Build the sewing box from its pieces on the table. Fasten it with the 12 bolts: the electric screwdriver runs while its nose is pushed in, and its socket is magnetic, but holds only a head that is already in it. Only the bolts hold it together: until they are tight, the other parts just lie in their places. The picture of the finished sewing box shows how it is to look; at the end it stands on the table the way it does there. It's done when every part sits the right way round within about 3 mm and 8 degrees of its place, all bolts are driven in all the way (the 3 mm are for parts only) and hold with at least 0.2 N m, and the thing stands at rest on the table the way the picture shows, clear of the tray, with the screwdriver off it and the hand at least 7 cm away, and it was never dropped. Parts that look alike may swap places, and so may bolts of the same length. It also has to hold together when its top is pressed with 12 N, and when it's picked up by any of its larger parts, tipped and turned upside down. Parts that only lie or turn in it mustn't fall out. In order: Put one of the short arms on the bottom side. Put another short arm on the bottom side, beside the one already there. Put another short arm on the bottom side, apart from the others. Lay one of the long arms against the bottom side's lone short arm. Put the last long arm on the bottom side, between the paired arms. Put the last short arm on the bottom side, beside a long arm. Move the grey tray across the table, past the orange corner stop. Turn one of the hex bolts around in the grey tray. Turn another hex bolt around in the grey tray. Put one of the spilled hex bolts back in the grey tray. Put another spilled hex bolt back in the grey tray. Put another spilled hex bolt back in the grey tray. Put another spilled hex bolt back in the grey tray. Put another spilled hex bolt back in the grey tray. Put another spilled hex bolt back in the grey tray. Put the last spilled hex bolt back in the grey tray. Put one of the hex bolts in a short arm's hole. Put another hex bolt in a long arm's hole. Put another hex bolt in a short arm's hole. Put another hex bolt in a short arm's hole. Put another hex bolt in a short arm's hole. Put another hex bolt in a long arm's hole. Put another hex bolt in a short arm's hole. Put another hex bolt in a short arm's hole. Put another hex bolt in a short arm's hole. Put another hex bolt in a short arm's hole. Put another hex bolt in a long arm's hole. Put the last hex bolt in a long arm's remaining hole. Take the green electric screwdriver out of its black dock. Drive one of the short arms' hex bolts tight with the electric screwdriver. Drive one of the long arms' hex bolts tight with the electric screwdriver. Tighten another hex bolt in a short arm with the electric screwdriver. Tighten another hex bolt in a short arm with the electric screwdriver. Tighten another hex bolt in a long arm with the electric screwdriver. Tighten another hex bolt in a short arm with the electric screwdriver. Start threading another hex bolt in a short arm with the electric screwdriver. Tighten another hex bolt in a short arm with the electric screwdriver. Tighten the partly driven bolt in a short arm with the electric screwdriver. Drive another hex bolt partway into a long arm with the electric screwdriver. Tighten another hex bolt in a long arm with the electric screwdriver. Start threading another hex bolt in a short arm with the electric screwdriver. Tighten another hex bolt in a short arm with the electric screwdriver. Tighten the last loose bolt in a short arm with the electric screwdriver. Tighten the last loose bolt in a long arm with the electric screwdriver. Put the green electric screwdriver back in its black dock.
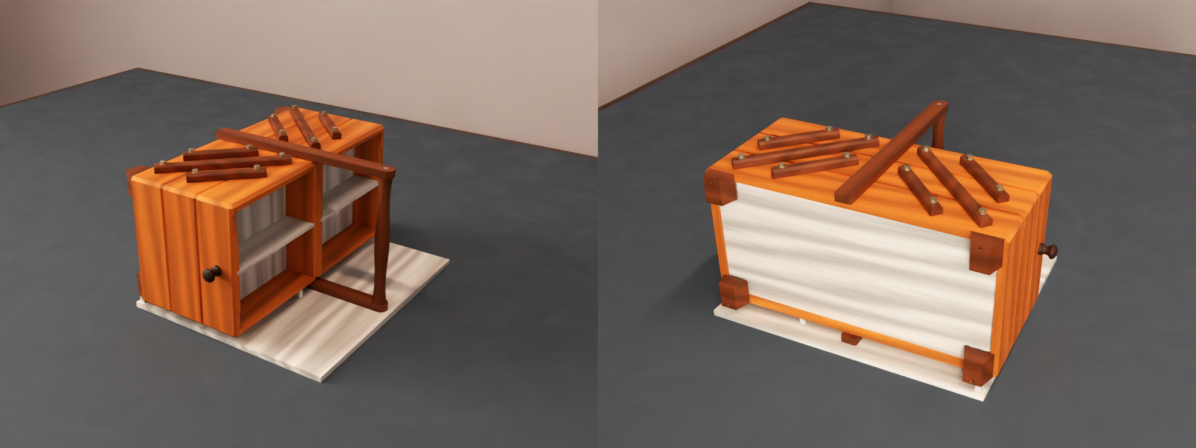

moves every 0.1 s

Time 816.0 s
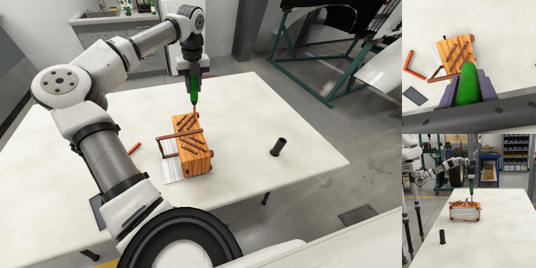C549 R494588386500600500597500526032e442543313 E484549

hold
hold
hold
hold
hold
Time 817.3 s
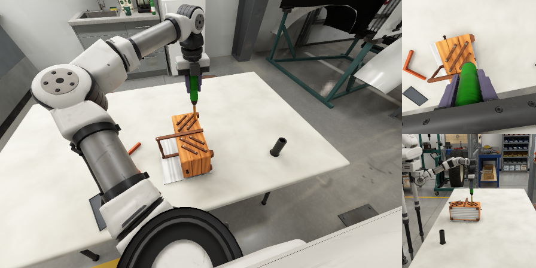C549 R494587386500600499597500526032e442543313 E484549

R500491500
R500491498
R498493494
R496495490
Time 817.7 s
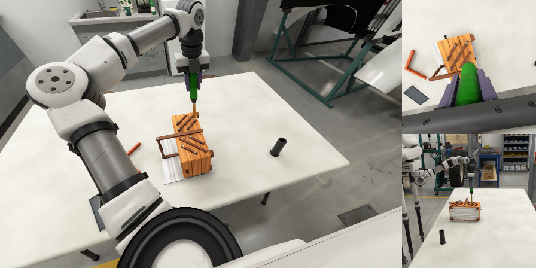C549 R494585385500600500597500526032e442541312 E484549

R492496485
R490497480
R489498478
R490499478
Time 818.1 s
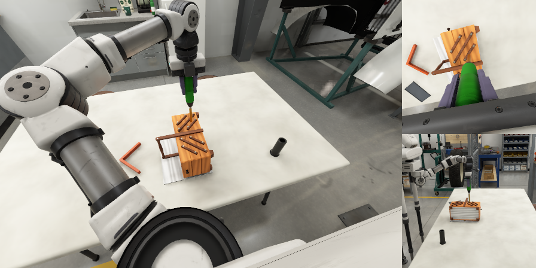C549 R490584376500600501597500526032e436540306 E484549

R492500481
R494500485
R496501490
R498501495
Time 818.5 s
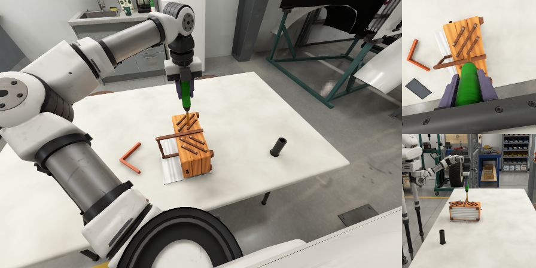C549 R488585371500600500597500526032e432540301 E484549

hold
R500499499
hold
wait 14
R500499501
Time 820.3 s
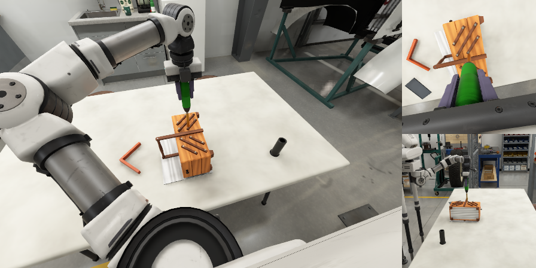C549 R487585371500600500597500526032e432540301 E484549

R499500502
R498501504
R498502505
R499502505
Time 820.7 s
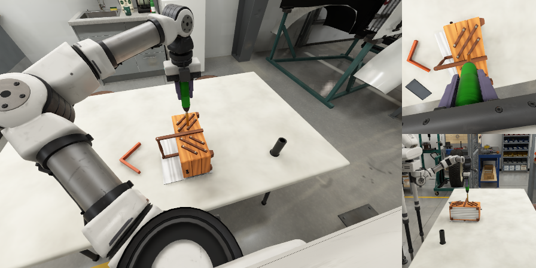C549 R487586372500600500597500526032e432541301 E484549

R499502503
R499502501
R499502500
R500502499
